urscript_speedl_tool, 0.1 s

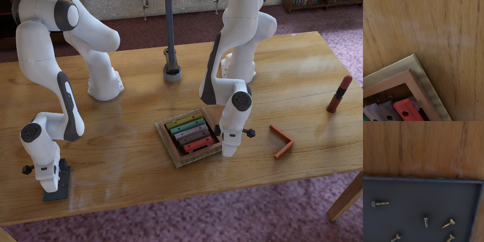R -500 1091 629, 0 100 0, -19 0 98, 12. L 179 1026 761, -9 98 16, -6 16 -99, 60. Camera 1137, 0 77 64, 100 0 0

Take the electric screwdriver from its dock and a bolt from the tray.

speedl(in_tool([0.000, 0.000, 0.000, 0.00, 0.00, 0.00]), a=5) # right
rq_move(217) # right
speedl(in_tool([0.200, -0.033, -0.095, -0.08, 0.03, 1.02]), a=5) # left
rq_move(64) # left
